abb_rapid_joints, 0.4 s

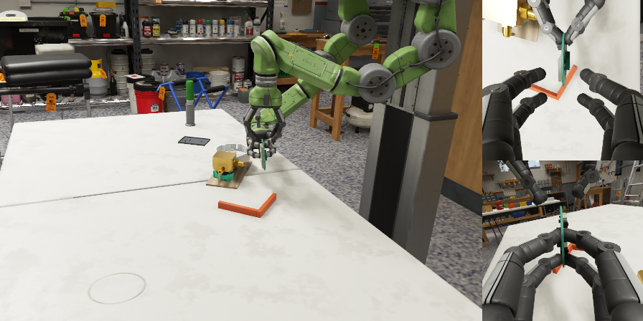R joints 18 -26 57 20 125 -107 1, 412 -39 885, 34 94 0, 94 -34 -11, 0, tips 18 -6 146, 18 6 146, -18 7 146, -18 -6 146. L joints -26 -14 57 69 60 -147 66, 435 18 952, -1 -1 -100, -94 34 1, 41, tips 18 29 147, 18 -29 146, -18 -29 146, -18 29 147. Torso joints 798. Base. Camera 950 1137 1355, -34 -86 -37, -93 36 3
T_ROB_R: MoveAbsJ [17.6,-25.8,56.7,19.8,125.4,-106.9,0.7], vmax, fine, tool0;
T_ROB_R: g_MoveTo 0.0;
T_ROB_R: Set_thumb [18.3,-5.8,146.1];
T_ROB_R: Set_index [18.4,6.2,146.4];
T_ROB_R: Set_middle [-18.4,6.6,145.7];
T_ROB_R: Set_ring [-18.4,-5.8,146.1];
T_ROB_L: MoveAbsJ [-26.5,-13.8,56.7,69.3,60.0,-146.8,66.1], vmax, fine, tool0;
T_ROB_L: g_MoveTo 41.3;
T_ROB_L: Set_thumb [18.5,28.7,146.8];
T_ROB_L: Set_index [18.4,-28.6,146.3];
T_ROB_L: Set_middle [-18.4,-28.6,146.4];
T_ROB_L: Set_ring [-18.4,28.5,146.6];
Set_torso [798.0];
Set_base [0.0,0.0,0.0];

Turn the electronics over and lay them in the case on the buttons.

T_ROB_R: MoveAbsJ [17.6,-26.8,60.1,17.3,124.5,-106.5,48.4], vmax, fine, tool0;
T_ROB_R: Set_thumb [18.4,14.9,133.1];
T_ROB_R: Set_index [18.4,-24.8,126.3];
T_ROB_R: Set_middle [-18.4,-20.4,129.7];
T_ROB_R: Set_ring [-18.4,23.9,126.9];
T_ROB_L: MoveAbsJ [-26.5,-14.0,57.4,69.0,60.5,-147.5,66.6], vmax, fine, tool0;
T_ROB_L: g_MoveTo 41.7;
T_ROB_L: Set_thumb [18.5,28.8,146.8];
T_ROB_L: Set_index [18.4,-29.0,146.3];
T_ROB_L: Set_middle [-18.4,-28.9,146.5];
T_ROB_L: Set_ring [-18.4,28.9,146.2];
Set_torso [795.2];
Set_base [0.0,-0.2,0.0];
